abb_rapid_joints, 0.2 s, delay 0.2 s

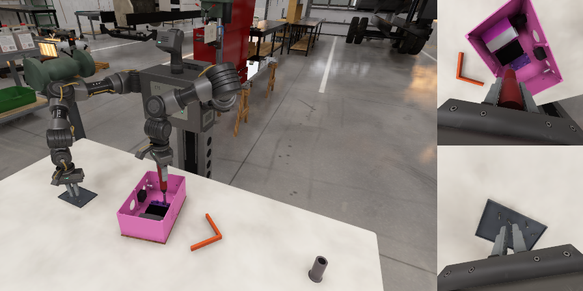R joints 95 19 -122 78 -61 11 -70, 597 -218 36, 0 0 -100, 64 -77 0, 12. L joints 125 25 -125 116 -59 20 -33, 478 203 220, 0 0 -100, -50 -86 0, 35. Torso joints 685. Base. Camera 1080 709 838, -78 -35 -53, -43 90 4
T_ROB_R: MoveAbsJ [94.8,19.5,-121.8,77.5,-60.9,10.8,-70.3], vmax, fine, tool0;
T_ROB_R: g_MoveTo 11.8;
T_ROB_L: MoveAbsJ [125.5,25.0,-125.4,116.3,-59.3,20.1,-33.4], vmax, fine, tool0;
T_ROB_L: g_MoveTo 34.6;
Set_torso [685.3];
Set_base [0.0,0.0,0.0];

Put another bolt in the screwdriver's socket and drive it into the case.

T_ROB_R: MoveAbsJ [93.8,19.4,-122.1,76.9,-60.2,10.3,-70.6], vmax, fine, tool0;
T_ROB_L: MoveAbsJ [124.2,25.0,-125.6,116.7,-59.0,18.5,-33.1], vmax, fine, tool0;
T_ROB_L: g_MoveTo 22.1;
